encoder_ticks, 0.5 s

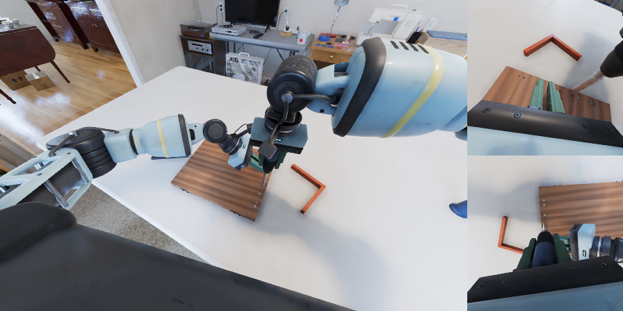R joints 133 15 -97 97 -79 85 -99, 473 -11 926, 1 0 -100, -1 100 0, 32. L joints 98 33 -83 91 108 -44 130, 535 -1 817, 0 -79 -61, -100 0 0, 9. Torso joints 358. Base. Head 14 50. Camera 206 19 1254, 62 16 -77, 24 -97 0
3560,2221,945,3157,1151,3011,919,32,3167,2420,1104,3081,3281,1546,3531,9,358,0,0,2048,2209,2618

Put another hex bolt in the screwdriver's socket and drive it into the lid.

3554,2221,941,3177,1143,3003,938,0,3167,2420,1104,3081,3281,1546,3531,10,358,0,0,2048,2210,2618
